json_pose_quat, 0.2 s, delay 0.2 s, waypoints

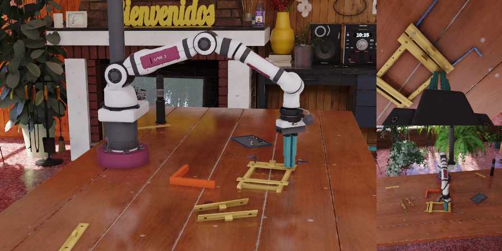R 540 -29 28, 0 0 -100, 83 56 0, 6. Camera 556 -1611 514, -20 95 -23, 98 20 -1
{"arm": {"position": [0.540, -0.029, 0.028], "rotation": [0.000, 0.470, 0.883, 0.001], "gripper": 0.006}}

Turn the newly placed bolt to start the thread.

{"arm": {"position": [0.540, -0.029, 0.027], "rotation": [0.001, 0.808, 0.589, 0.002], "gripper": 0.004}}
